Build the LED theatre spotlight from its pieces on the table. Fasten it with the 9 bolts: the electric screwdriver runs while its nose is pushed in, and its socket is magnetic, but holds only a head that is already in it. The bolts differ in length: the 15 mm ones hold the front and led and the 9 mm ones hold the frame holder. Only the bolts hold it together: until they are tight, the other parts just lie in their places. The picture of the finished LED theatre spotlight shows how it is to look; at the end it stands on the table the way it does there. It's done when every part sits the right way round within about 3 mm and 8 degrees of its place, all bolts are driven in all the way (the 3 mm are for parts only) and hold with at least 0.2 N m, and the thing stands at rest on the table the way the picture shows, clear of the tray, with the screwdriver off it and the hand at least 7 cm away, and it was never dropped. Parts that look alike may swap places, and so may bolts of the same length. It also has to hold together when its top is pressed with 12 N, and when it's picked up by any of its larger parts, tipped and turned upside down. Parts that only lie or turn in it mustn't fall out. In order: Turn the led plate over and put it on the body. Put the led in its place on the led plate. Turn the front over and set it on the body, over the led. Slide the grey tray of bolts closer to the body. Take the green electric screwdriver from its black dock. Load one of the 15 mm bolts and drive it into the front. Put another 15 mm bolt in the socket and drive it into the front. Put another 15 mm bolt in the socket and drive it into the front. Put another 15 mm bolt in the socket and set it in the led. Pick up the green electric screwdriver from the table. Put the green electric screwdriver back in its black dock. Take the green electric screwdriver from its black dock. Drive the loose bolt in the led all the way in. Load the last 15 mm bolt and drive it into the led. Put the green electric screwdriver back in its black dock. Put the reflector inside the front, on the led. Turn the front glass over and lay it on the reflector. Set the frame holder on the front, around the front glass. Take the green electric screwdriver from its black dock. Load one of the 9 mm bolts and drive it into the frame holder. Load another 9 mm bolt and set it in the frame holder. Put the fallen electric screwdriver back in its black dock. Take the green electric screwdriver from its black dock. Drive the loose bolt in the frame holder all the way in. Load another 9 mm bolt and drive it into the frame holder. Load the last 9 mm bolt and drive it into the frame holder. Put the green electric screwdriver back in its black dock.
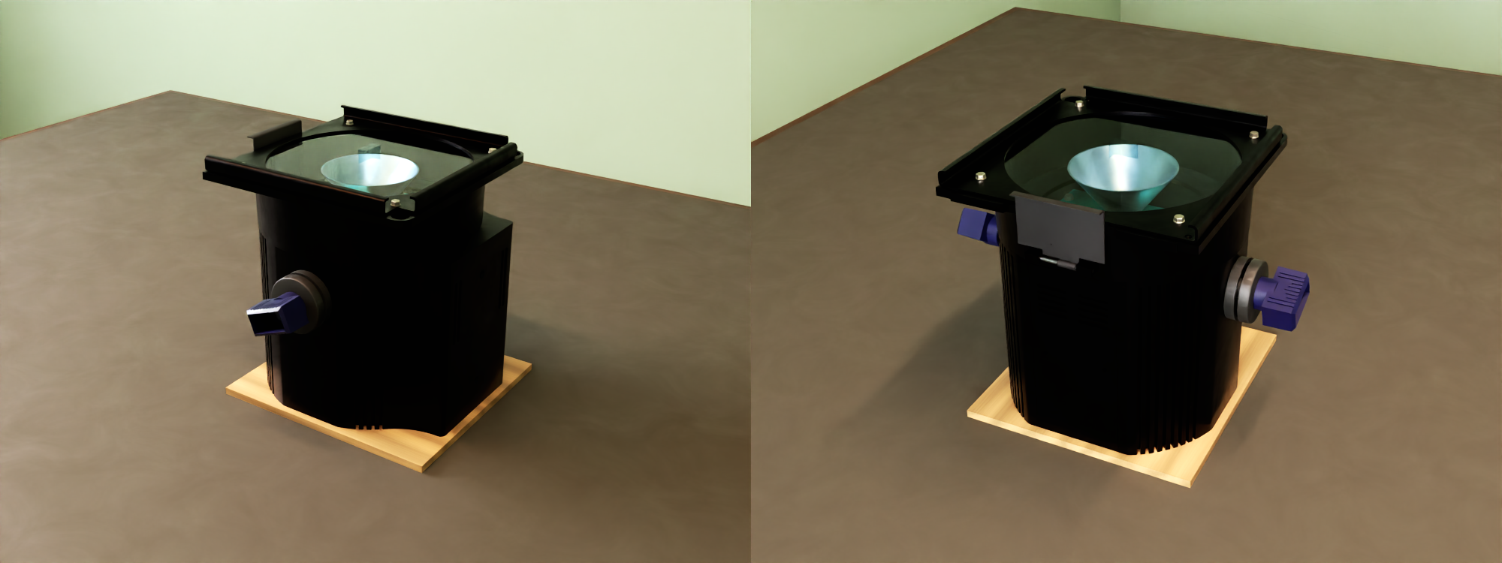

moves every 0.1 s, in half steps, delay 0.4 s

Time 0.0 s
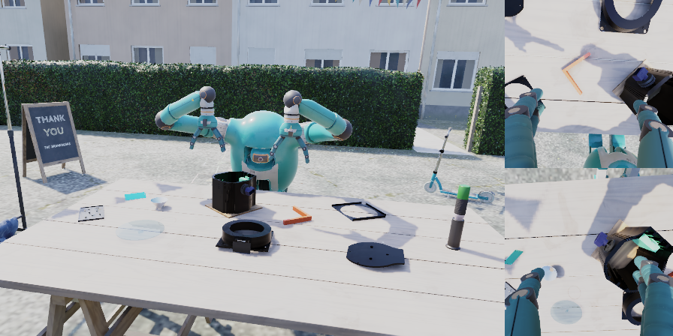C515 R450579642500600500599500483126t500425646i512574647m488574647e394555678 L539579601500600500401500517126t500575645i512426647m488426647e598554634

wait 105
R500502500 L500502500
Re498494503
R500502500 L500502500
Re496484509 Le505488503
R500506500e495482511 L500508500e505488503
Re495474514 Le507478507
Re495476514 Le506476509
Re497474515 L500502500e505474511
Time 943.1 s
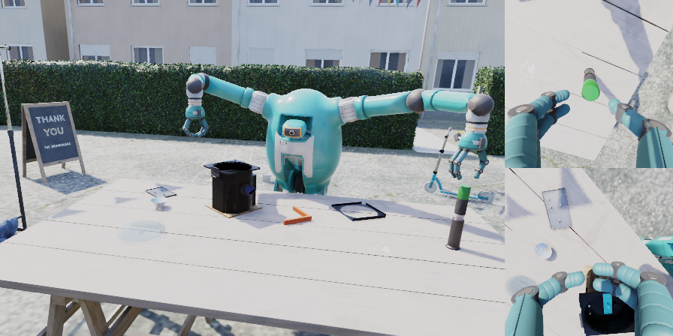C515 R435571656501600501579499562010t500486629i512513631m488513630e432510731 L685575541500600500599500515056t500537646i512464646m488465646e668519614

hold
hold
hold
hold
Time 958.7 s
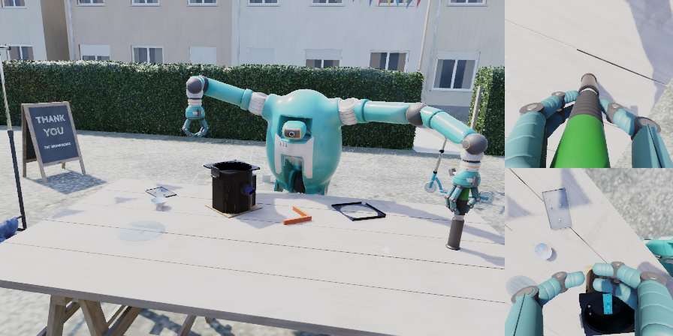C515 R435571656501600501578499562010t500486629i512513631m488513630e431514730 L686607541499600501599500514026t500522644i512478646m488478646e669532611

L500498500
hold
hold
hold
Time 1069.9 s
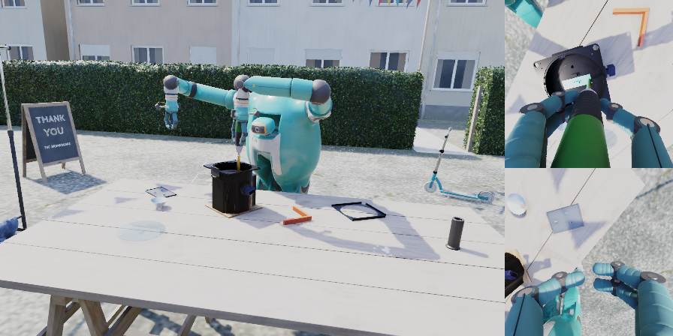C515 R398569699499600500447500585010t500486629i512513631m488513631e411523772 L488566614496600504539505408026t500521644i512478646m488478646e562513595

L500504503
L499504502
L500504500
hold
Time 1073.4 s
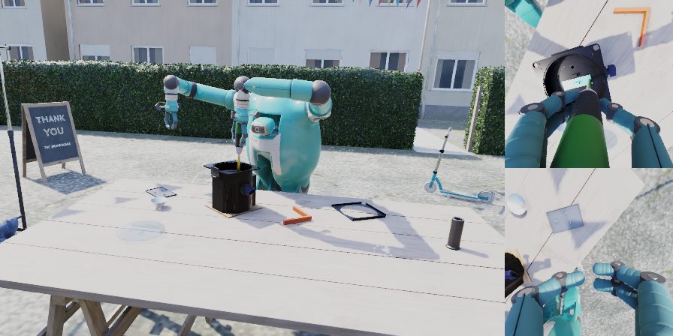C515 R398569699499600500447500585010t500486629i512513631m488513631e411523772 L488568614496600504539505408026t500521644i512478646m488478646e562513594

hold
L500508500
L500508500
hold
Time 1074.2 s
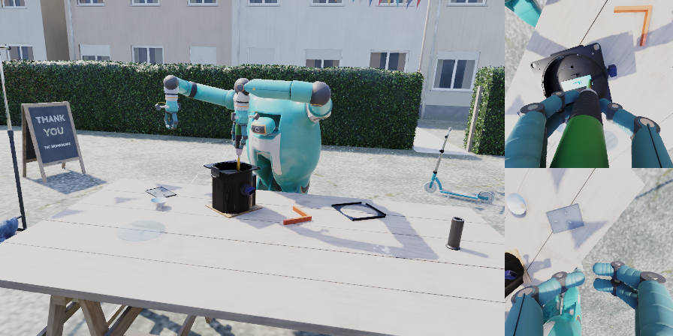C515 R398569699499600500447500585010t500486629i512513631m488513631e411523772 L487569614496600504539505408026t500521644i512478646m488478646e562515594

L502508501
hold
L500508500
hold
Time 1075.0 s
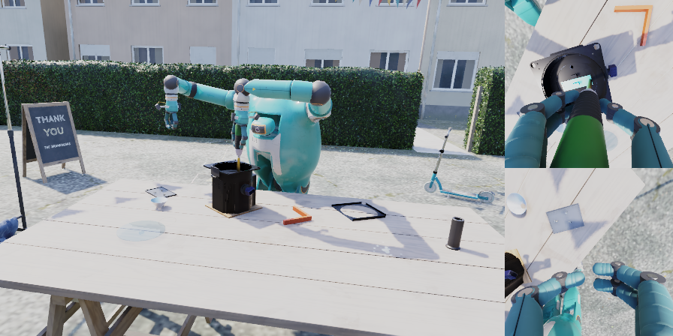C515 R398569699499600500447500585010t500486629i512513631m488513631e411523772 L487570614496600504539505408026t500521644i512478646m488478646e562514594

hold
L502508501
hold
hold
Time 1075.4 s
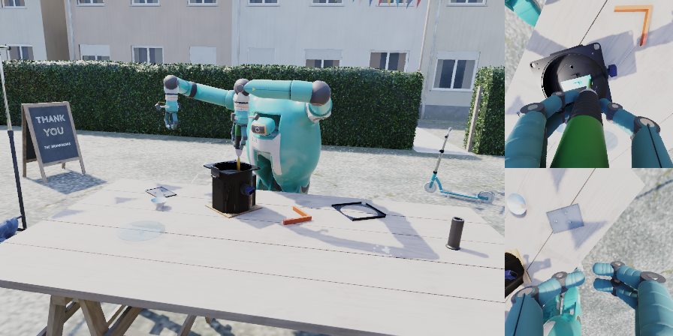C515 R398569699499600500447500585010t500486629i512513631m488513631e411523772 L487570614496600504539505408026t500521644i512478646m488478646e562514594

L501508498
hold
hold
L500508500
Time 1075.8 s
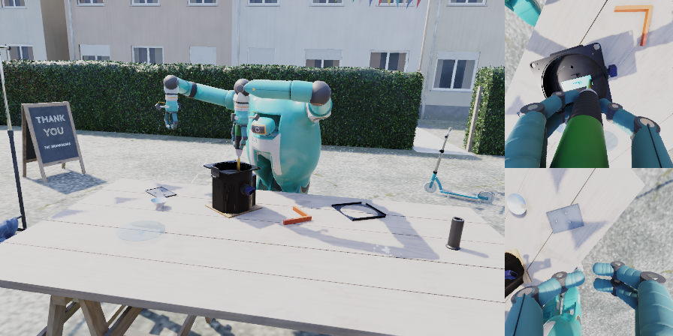C515 R398569699499600500447500585010t500486629i512513631m488513631e411523772 L487570614496600504539505408026t500521644i512478646m488478646e562514594

L500510500
hold
hold
L502510501
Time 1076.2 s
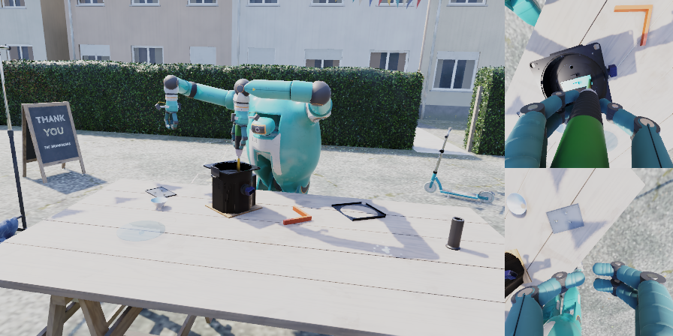C515 R398569699499600500447500585010t500486629i512513631m488513631e411523772 L487570614496600504539505408026t500521644i512478646m488478646e562514594

hold
hold
hold
hold
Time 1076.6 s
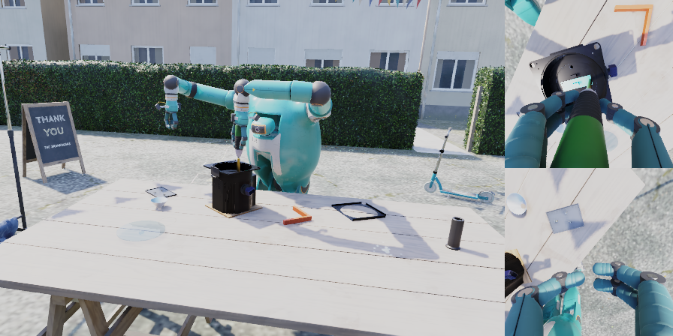C515 R398569699499600500447500585010t500486629i512513631m488513631e411523772 L487570614496600504539505408026t500521644i512478646m488478646e562514594

hold
hold
hold
hold
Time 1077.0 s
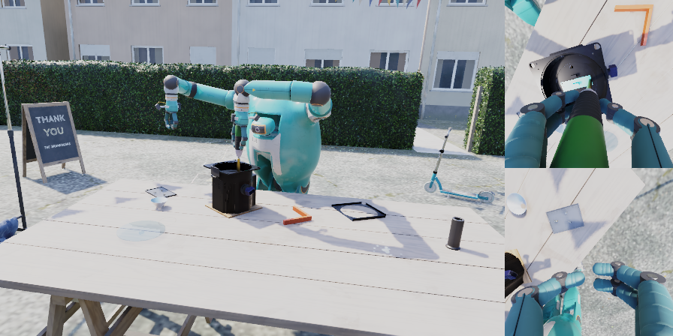C515 R398569699499600500447500585010t500486629i512513631m488513631e411523772 L487571614496600504539505408026t500521644i512478646m488478646e562514594

hold
L501508498
hold
hold
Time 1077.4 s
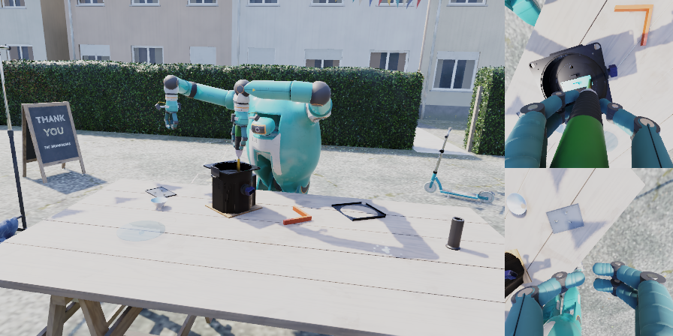C515 R398569699499600500447500585010t500486629i512513631m488513631e411523772 L487571614496600504539505408026t500521644i512478646m488478646e562514594

L503510500
hold
hold
hold
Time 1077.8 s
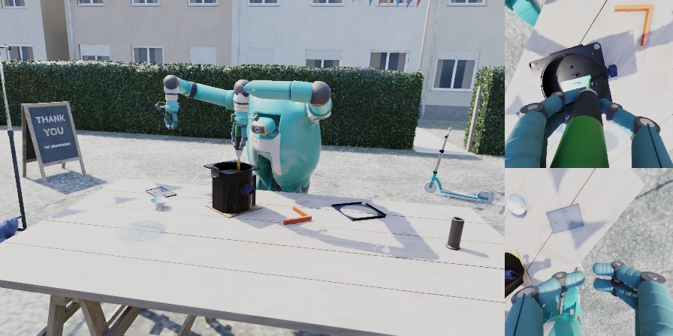C515 R398569699499600500447500585010t500486629i512513631m488513631e411523772 L487571614496600504539505408026t500521644i512478646m488478646e562514594

L500510500
hold
hold
hold
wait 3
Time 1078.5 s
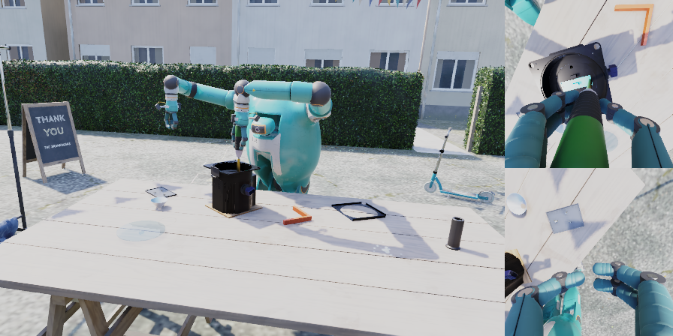C515 R398569699499600500447500585010t500486629i512513631m488513631e411523772 L487571614496600504539505408026t500521644i512479646m488478646e562514594

hold
hold
hold
hold
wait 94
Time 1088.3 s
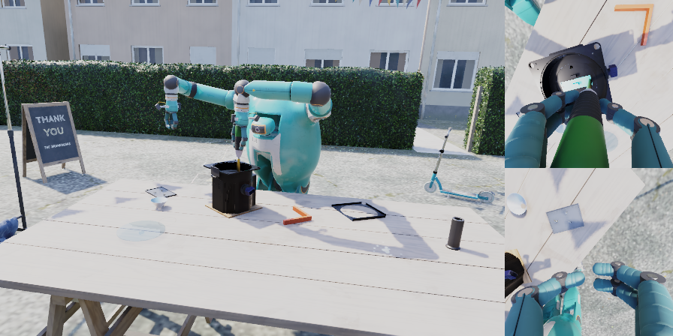C515 R398569699499600500447500585010t500486629i512513631m488513631e411523772 L487571614496600504539505408026t500521644i512479646m488478646e562514594

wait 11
Lt500481492
hold
hold
hold
hold
hold
hold
hold
hold
hold
hold
L501508498
L501500498
L501490498501498498500
L500470500500490497500
L503446500500480497500
L511424495500466500500
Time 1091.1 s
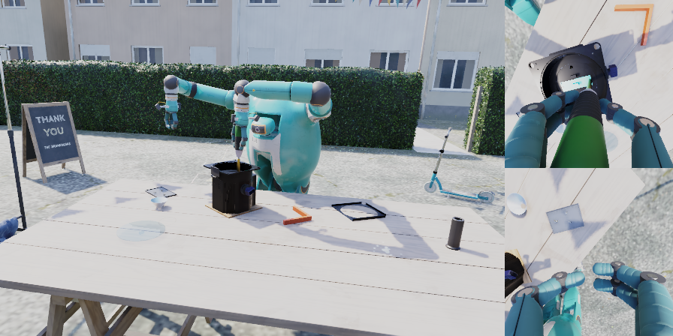C515 R398569699499600500447500585010t500486629i512513631m488513631e411523772 L487571614496600504539505408026t500521644i512479646m488478646e562514594

L527428485501454498500
L554454464500450497500e557470503
R500502500 L575482448500448497500
L587496441501448498500
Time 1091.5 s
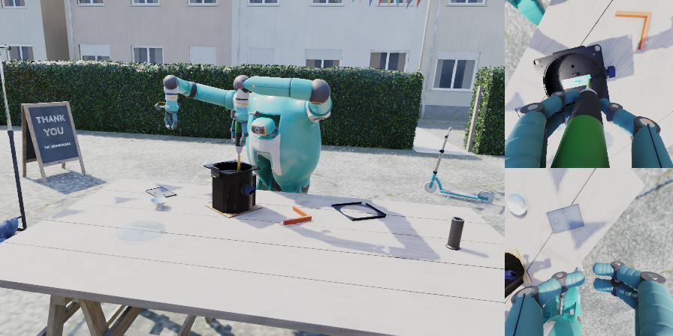C515 R398569699499600500447500585010t500486629i512513631m488513631e411523772 L488564614497600504546505411026t500522644i512479646m488478646e562511595

L591502439501450498500
L591506436500450497500e592500508
L589510438500448497500
L589512438500448497500
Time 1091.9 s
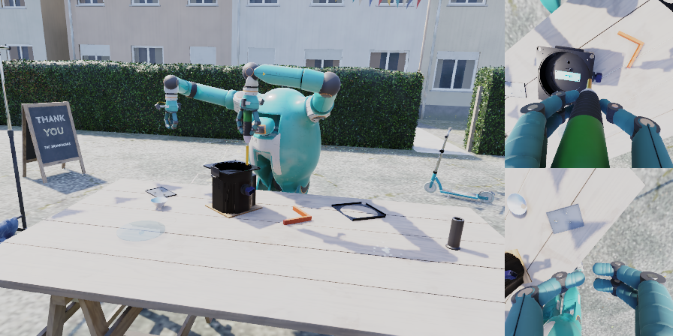C515 R398569699499600500447500585010t500486629i512513631m488513631e411523772 L498554607497600502575504434026t500522644i512479646m488478646e574505596

L591514436500450497500
L589514438501450498500
L588512440500448497500
L587512441500448497500
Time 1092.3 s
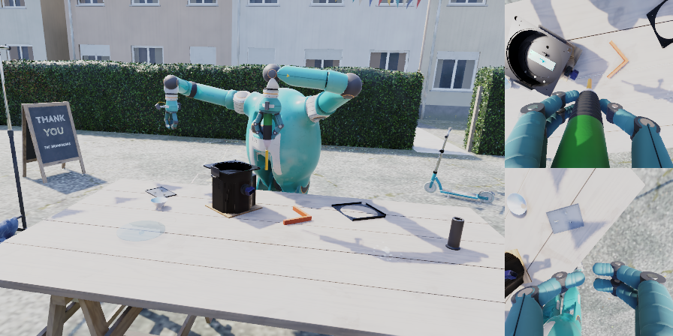C515 R398569699499600500447500585010t500486629i512513631m488513631e411523772 L516555595497600502593503463026t500522644i512479646m488478646e594506597

L586512443498450499500
L586510440498450499500
L587510439498448499500
L589510438498448499500
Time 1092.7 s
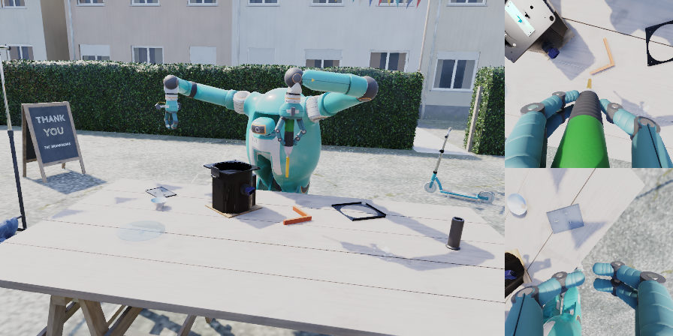C515 R398569699499600500447500585010t500486629i512513631m488513631e411523772 L538559580498600501600502506026t500522644i512479646m488478646e610509601

L591510439498450499500
L591512439498450499500
L592516438498448499500
L589516438498448499500
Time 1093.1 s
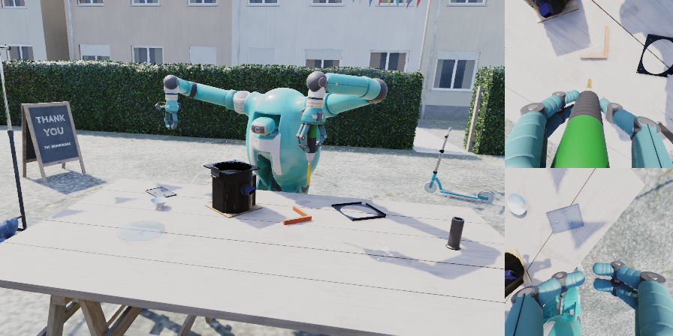C515 R398569699499600500447500585010t500486629i512513631m488513631e411523772 L557562567499600500590501544026t500521644i512479646m488478646e621510607

L587516439498450499500e503500502
L586516440498450499500
L584514439497448500500
L587516439498448499500
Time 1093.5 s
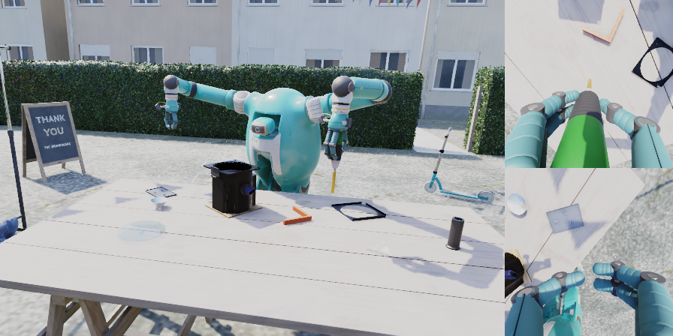C515 R398569699499600500447500585010t500486629i512513631m488513631e411523772 L575564555499600499570501571026t500521644i512479646m488478646e626511610

L588510437496450499500
L586510440496452499500
L581510447497454500500e455518466
L559508461498464499500
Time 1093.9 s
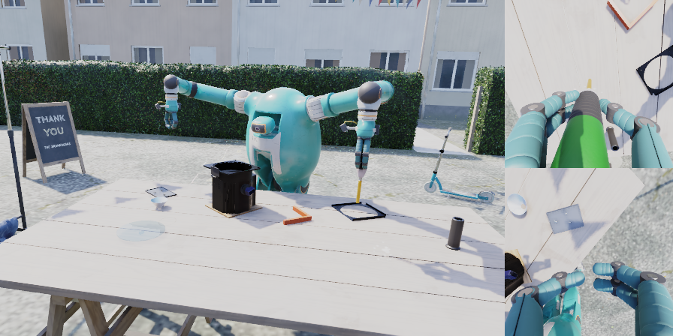C515 R398569699499600500447500585010t500486629i512513631m488513631e411522772 L597569540500600498533502594026t500521644i512479646m488478646e626512609

L535502474498478499500
L516500487498490499500
hold
hold
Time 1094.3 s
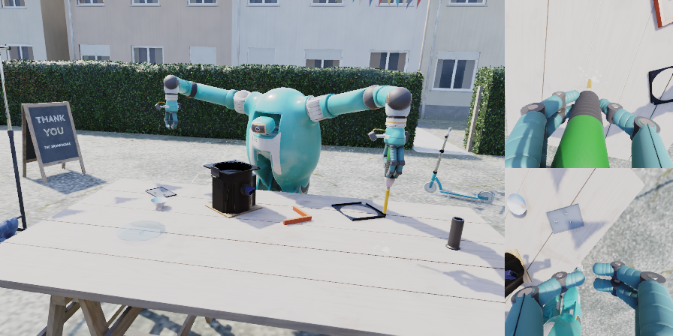C515 R398569699499600500447500585010t500486629i512513631m488513631e411523772 L614571528500600497501503600026t500521644i512479646m488478646e618517603

hold
hold
hold
L499496502
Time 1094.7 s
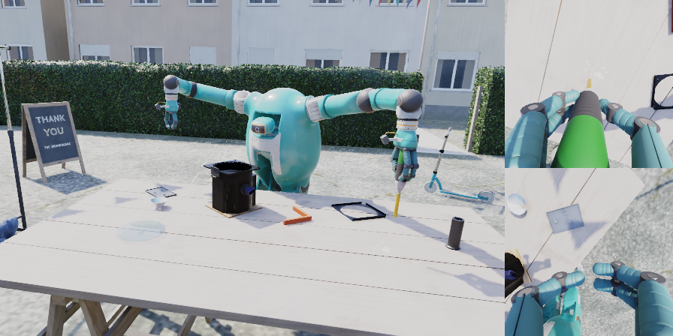C515 R398569699499600500447500585010t500486629i512513631m488513631e411523772 L621573523501600497486504599026t500521644i512479646m488478646e613519600

hold
hold
hold
B500502504
B500508515
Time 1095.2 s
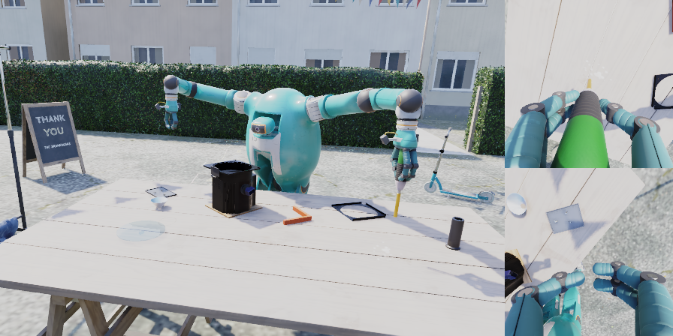C515 R398569699499600500447500585010t500486629i512513631m488513631e411523772 L621572523501600496486504599026t500521644i512479646m488478646e613519600

B499516530
B498524543
B498529552
B498530555
B498528551
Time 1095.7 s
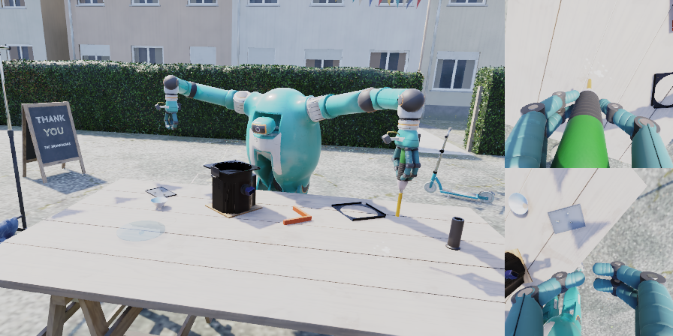C515 R399569696500600500445500584010t500486629i512513631m488513631e411523769 L624572524502600496484504599026t500521644i512479646m488478646e616519600

B499523543
B499516531
B499508516
hold
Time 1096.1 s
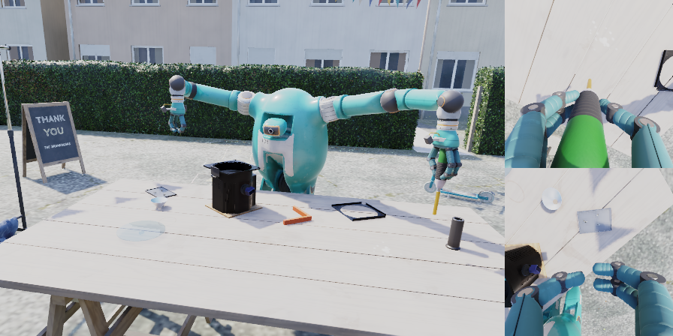C515 R413569669499600500433500575010t500486629i512513631m488513631e414523743 L662573532502600497470504595026t500521644i512479646m488478646e642519607

hold
hold
hold
hold
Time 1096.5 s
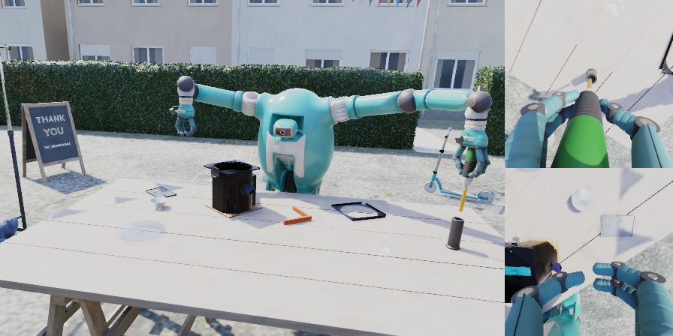C515 R425569653499600500427499568010t500486629i512513631m488513631e418523727 L685573541502600497461504592026t500521644i512479646m488478646e658519614

hold
hold
hold
hold
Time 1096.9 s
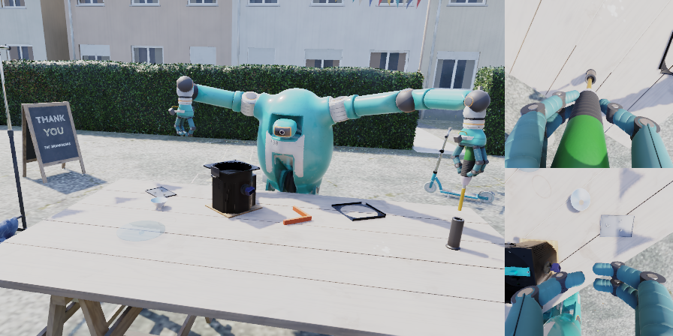C515 R424569653499600500427500568010t500486629i512513631m488513631e418523727 L684572541502600497461504592026t500521644i512479646m488478646e657519613

hold
hold
hold
hold
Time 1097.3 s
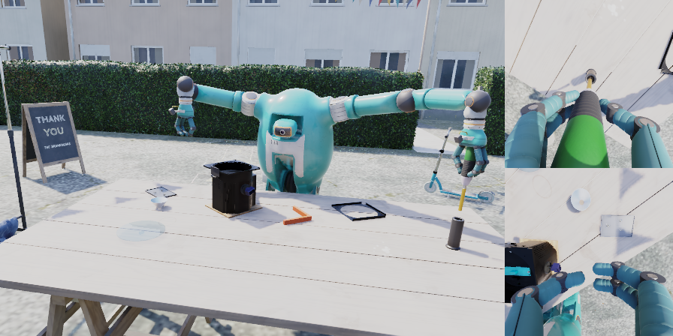C515 R424569653499600500427500568010t500486629i512513631m488513631e418523727 L685572541502600497461504592026t500521644i512479646m488478646e658519613

hold
hold
hold
hold
hold
hold
hold
hold
hold
hold
Lm500518493
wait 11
L500504503
L500514503
L503520502
L503518502
L502508501501500498500
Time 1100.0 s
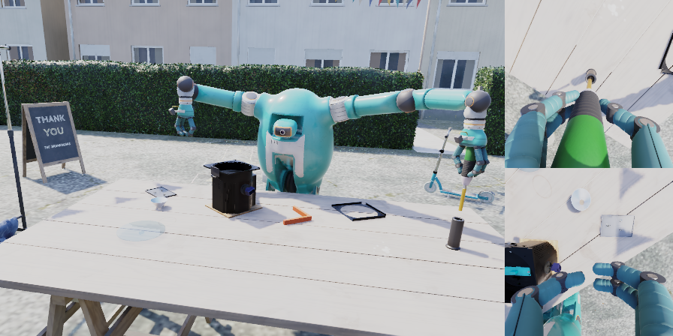C515 R424569653499600500427500568010t500486629i512513631m488513631e418523727 L685572541502600497461504592026t500521644i512479646m488478646e658519613

hold
L499496502
hold
hold
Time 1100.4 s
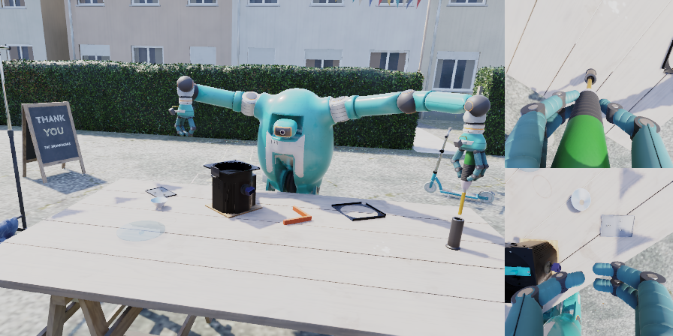C515 R424569653499600500427500568010t500486629i512513631m488513631e418523727 L685577542502600497461504592026t500521644i512479646m488478646e659520614

hold
L500498500
hold
hold
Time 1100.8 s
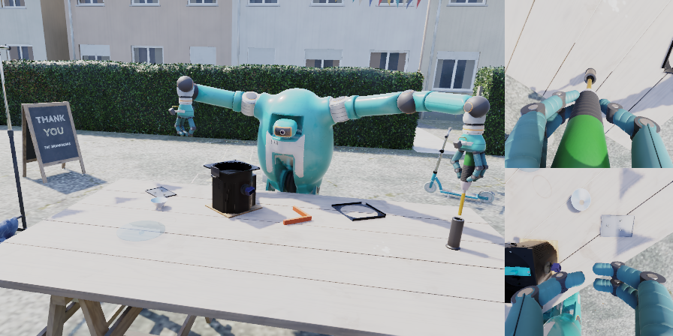C515 R424569653499600500427500568010t500486629i512513631m488513631e418523727 L685577542503600497461504592026t500521644i512479646m488478646e659520614

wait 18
L500502500
L500512500
L500524500
L500530500
L500534500
L499542502
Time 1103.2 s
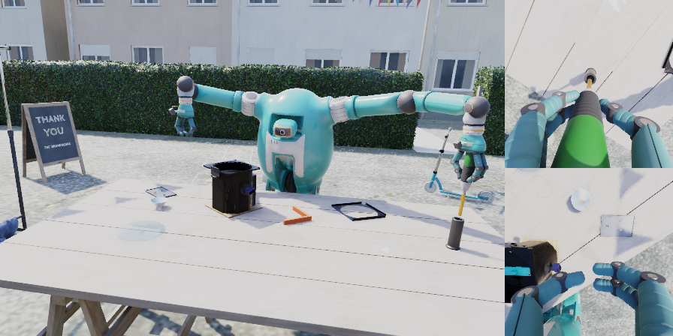C515 R424569653499600500427500568010t500486629i512513631m488513631e418523727 L685578542503600497461504592026t500521644i512479646m488478646e659520614

L499550502t500481493m500517494
L500550500
L499548502
L499542502
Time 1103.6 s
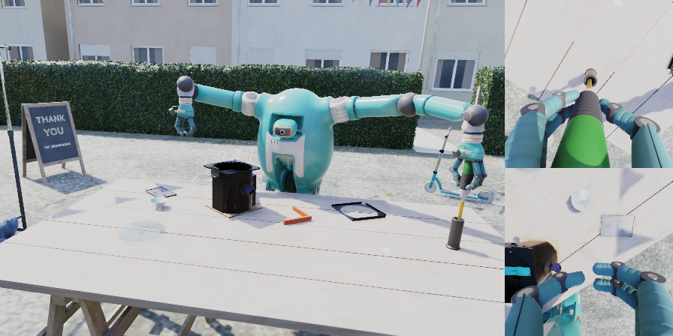C515 R424569653499600500427500568010t500486629i512513631m488513631e418523727 L685585542503600497461503592026t500521644i512479646m488478646e660523614

L499530502
L499514502
hold
hold
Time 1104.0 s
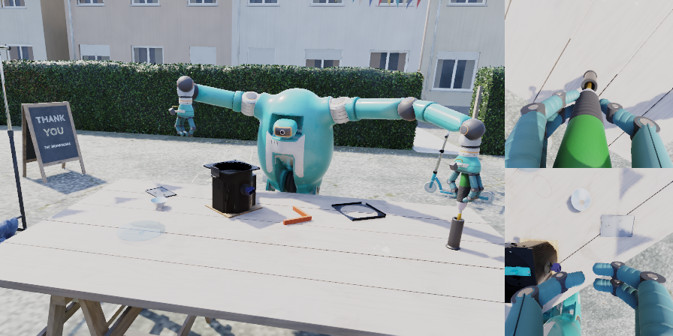C515 R424569653499600500427500568010t500486629i512513631m488513631e418523727 L685597542503600498461503592026t500522644i512479646m488478646e660527614

hold
hold
hold
hold
Lt500480492
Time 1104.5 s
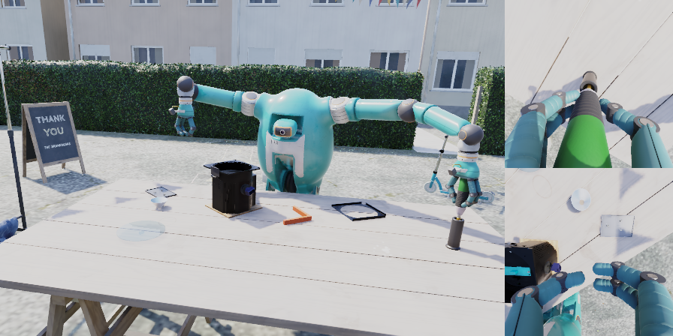C515 R424569653499600500427500568010t500486629i512513631m488513631e418523727 L685600542503600497461504592026t500522645i512479646m488478646e661529614

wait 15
L500504500
L500512500502500501500
L500516500503500502500
L500516497
L501514498
L500514500
L500512500
